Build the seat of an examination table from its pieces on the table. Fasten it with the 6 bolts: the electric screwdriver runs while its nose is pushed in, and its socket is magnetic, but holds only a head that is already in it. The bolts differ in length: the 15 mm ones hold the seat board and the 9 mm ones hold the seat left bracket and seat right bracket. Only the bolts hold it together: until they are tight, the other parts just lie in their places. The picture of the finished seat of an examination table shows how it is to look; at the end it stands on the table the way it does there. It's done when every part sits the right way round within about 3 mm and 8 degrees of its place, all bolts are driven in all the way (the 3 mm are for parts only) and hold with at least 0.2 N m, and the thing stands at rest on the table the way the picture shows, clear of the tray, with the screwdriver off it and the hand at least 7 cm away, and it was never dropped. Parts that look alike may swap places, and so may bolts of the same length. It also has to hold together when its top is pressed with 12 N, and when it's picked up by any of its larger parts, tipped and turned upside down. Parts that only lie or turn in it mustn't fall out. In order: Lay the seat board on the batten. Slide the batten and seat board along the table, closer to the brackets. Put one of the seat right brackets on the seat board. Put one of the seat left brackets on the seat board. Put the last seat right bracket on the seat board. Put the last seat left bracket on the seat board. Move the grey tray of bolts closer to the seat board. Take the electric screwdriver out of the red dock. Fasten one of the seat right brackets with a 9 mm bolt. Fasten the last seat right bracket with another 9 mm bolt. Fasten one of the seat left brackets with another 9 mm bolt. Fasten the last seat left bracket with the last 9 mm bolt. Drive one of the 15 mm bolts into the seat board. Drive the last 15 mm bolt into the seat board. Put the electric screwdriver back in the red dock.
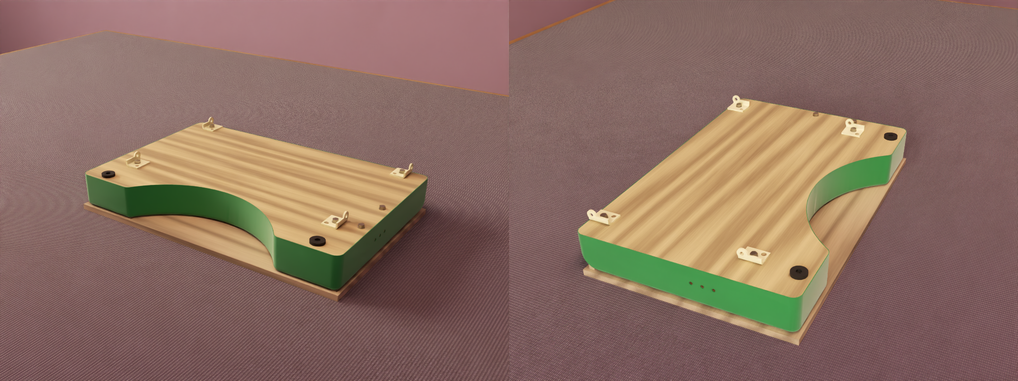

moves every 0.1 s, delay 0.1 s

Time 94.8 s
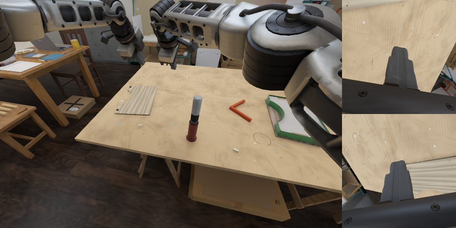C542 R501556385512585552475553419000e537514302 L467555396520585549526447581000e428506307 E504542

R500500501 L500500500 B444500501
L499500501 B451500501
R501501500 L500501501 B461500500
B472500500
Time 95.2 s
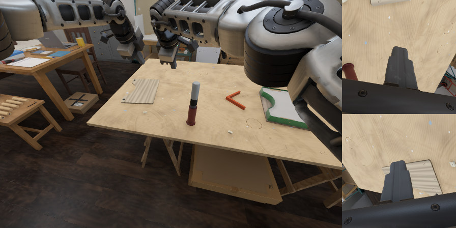C541 R501555385512585552475553419000e536512301 L467555396520585549526447581000e428506305 E504542

R501501502 B485500500
B496500498
R504502501499501500500 L505501503500501500500 B501500489
R515501501500503500500 L515501504500503500500 B501500477
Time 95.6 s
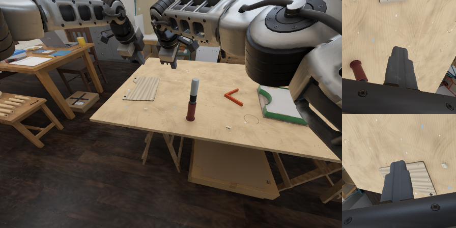C542 R501555385512585552475553419000e536512298 L467555397520585549526447581000e428506303 E504542

R526499499500504500500 L528500503500504500500 B500500464
R531499498500505501500 L534499503500505501500 B499500452
R531500497500505501500 L534500504500505501500 B499500442
R529500497500505500500 L531500503500505500500 B499500434
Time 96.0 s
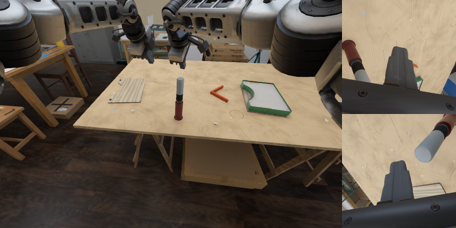C542 R512555385515585551469553421000e543508300 L478555398523585548532447579000e434509304 E504542

R524500497500504500500 L526499501500504500500 B500500429
R519500497499503500500 L520500501500503500500 B500500425
R513500498499503500500 L515500501500502500500 B500500424
R508500498 L509500500 B500500425
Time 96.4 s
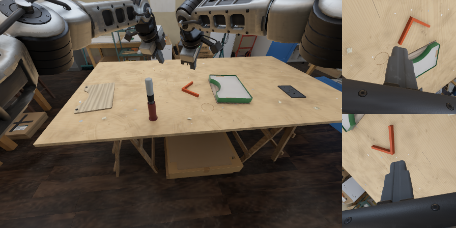C542 R522555384518585550465553423000e552505300 L489555399525585546536448577000e445512305 E504542

R501499499 L502499500501501500500 B500500429
R495499501500499499500 L494499500501500500500 B500500435
R488500501500498499500 L487500500500498499500 B500500442
R483500502500497500500 L481500500500497499500 B500500452
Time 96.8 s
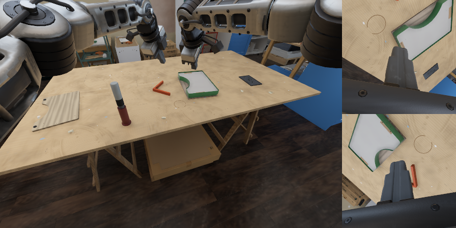C542 R522555384519585550465553423000e553505300 L488555399525585546536447577000e446513306 E504542

R478500503500496500500 L476500499500496500500 B500500464
R473501503500496500500 L471500497500495500500 B500500476
R469500502500495500500 L466499496500495500500 B500500488
R470500502500495500500 L467500496500495500500 B504500494
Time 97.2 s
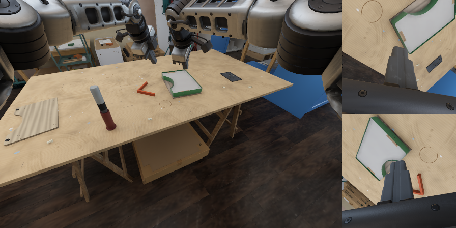C542 R512555385515585550469553421000e547508300 L478555398523585548531447579000e438510306 E504542

R478500501500496500500 L477500497 B512500491
R494501502500499500500 L494501500 B522499481
R511502502500502500500 L511502503500501500500 B532499471
R521501500500503500500 L522502504500503500500 B541499463
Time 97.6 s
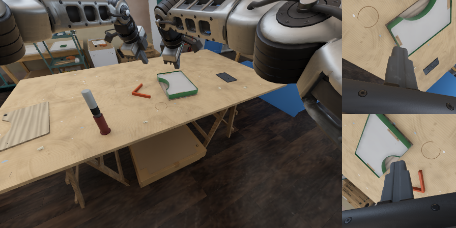C541 R505555385514585551472553420000e539511298 L471555397521585549528447580000e430508302 E504542

R521500500500503500500 L522501504499504500500 B549498457
R518500500500503500500 L520501503499503500500 B555497451
R516501499500503500500 L519500503500503500500 B561497446
R514501498500503500500 L516500502 B565497442
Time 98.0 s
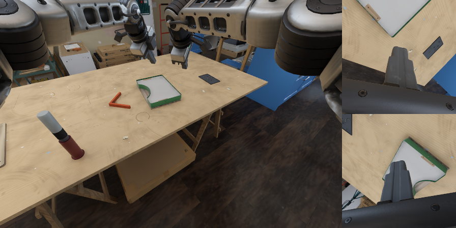C542 R514555385516585551469553421000e545508297 L480555398524585547532447579000e436510301 E504542

R511500499500502500500 L512500502500502500500 B567496440
R509500500500502500500 L509500501 B568496439
R506500499 L507500500501501501500 B568496439
L502500500 B566497441
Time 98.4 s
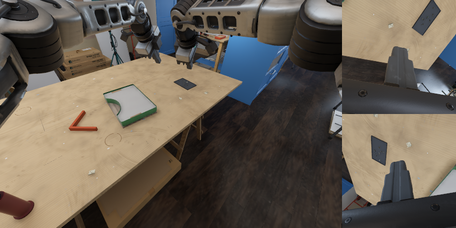C542 R518555385518584550466553422000e549507297 L484555399525585547534447578000e441512302 E504542

R498499500 L498500500500500500500 B563497444
R495499500500499500500 L494499499 B558497448
R492500500 L491499499500498500500 B552497454
R489500500500498500500 L488499498 B544498461
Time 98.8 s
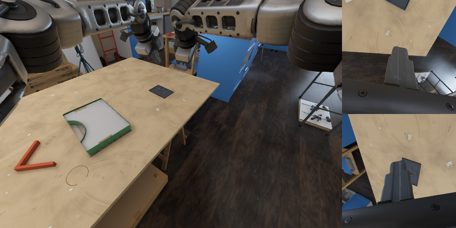C542 R516555385517585550467553422000e550507299 L483555399524585547534448578000e442511306 E504542

R485499500500497500500 L484499498501497500500 B536499468
R483499501500497500500 L481499497501497499500 B527500476
R481499501500497500500 L480499496500497499500e483491496 B517500484
R479499500500496500500 L477499496500496500500 B507500493
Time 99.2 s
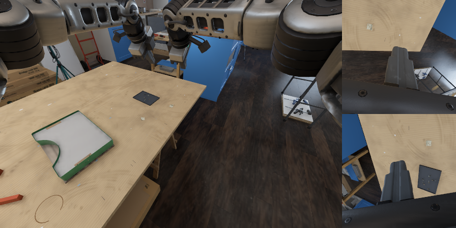C542 R510555385515585551470553421000e545508298 L476555398523585548531447579000e436509304 E504542

R478498499501496500500 L476498495500496500500 B501500503
R475499500501496500500 L473499495500496500500 B499500514
R472501501500495500500 L470500495500495500500 B500500525
R472501501500495500500 L470501495500495500500 B500500535
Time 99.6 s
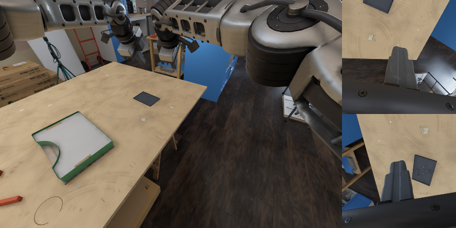C542 R500555385512585552475553419000e537512298 L465555396519585549526447581000e429506304 E504542

R474500498500495500500e469522493 L471499494500495500500 B501500544
R476500495501495500500 L473500493500496500500 B501500552
R478509496502495501500e495506499 L475499494500496500500 B500500560
R458033471597490584500e497364431 L477501494499496500500 B500500566
